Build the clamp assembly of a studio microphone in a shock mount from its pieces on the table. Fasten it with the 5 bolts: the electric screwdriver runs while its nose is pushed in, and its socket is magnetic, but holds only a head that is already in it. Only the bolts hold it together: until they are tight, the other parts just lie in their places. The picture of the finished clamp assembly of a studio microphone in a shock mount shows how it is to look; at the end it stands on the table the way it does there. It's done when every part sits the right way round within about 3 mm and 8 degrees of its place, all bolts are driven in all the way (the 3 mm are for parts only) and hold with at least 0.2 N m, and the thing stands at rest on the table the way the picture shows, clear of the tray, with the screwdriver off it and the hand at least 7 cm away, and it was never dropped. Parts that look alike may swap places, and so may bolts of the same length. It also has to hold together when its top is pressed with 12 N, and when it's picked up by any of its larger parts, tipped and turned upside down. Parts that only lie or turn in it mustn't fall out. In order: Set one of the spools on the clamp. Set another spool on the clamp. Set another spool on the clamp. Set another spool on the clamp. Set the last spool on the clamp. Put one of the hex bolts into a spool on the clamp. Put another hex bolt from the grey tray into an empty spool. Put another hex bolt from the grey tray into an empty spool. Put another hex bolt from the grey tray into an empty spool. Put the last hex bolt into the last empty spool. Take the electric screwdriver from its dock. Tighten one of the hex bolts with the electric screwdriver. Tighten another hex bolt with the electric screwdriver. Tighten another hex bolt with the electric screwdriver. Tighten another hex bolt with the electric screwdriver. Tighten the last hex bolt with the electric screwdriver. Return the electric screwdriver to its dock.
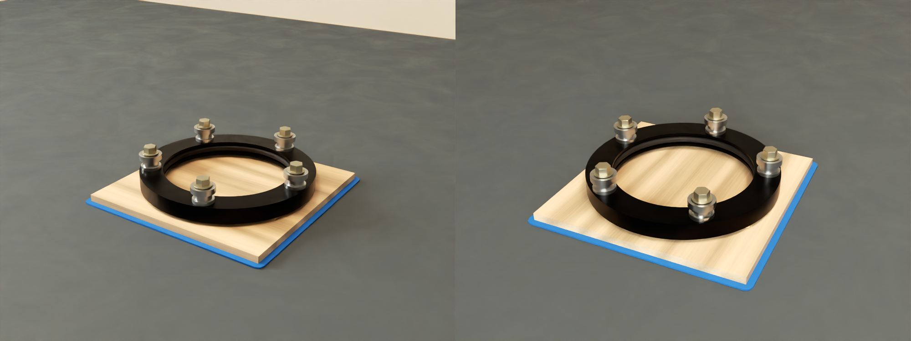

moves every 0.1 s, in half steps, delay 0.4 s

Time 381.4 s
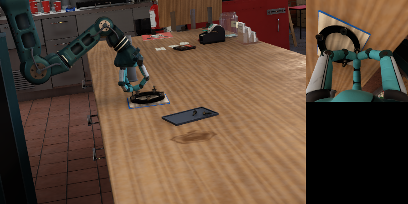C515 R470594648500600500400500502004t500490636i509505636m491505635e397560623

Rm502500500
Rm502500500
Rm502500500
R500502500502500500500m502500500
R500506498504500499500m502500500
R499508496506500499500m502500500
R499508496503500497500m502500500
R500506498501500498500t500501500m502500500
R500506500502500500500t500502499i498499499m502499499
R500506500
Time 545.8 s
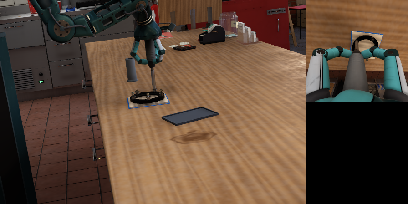C515 R489574665502600501468501405025t500478635i517510636m483510635e421530629

Ri477491482m521496486
Ri478492483m521496486
Ri478492484m521496487
Ri478492483m521496486
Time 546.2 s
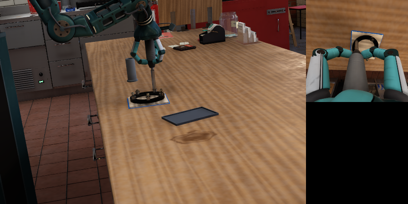C515 R489574665502600501469501405025t500477635i517510636m483510635e421530629

Ri478492483m521496486
Ri478492483m521496486
Ri478492483m521496486
Ri478492483m521496486
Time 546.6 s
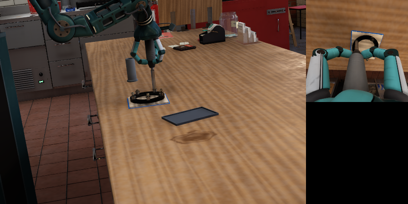C515 R489574665502600501468501405025t500477635i517510636m483510635e421530629

Ri478492483m521496486
R500496500i478492483m521496486
R500476500t500513490i478492483m521496486
R501466498500502500500i478492483m521496486
R503462495500506500500i478492483m521496486
R511474477500524502500i478491482m521496486
R525486451499550506500i478491482m521496486
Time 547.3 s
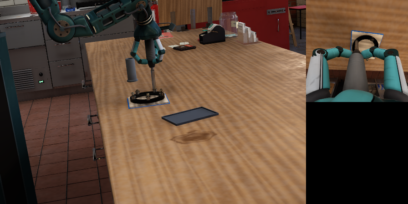C515 R489574665502600501468501405025t500477635i517510636m483510635e421530629

R534494438499564506500i478491483m521496487
R535500440499564504500i478492483m521496486
R524506457499546502500i478491483m521496487
R508512482499522502500i478491482m521496486
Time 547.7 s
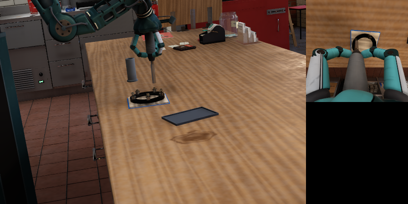C515 R490568662501600501461501408025t500477636i517510636m483510635e422530629

R499512496i478491482m521496486
R498506500500500498500i478491483m521496487
Ri478492483m521496487
Ri478491483m521496487
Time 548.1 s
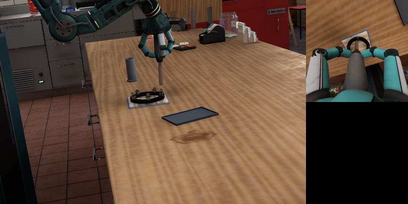C515 R497568651497600501427499431025t500477636i517510636m483510636e424529626

Ri478491482m521496486
Ri478491482m521496486
Ri478491483m521496487
Ri478492483m521496487
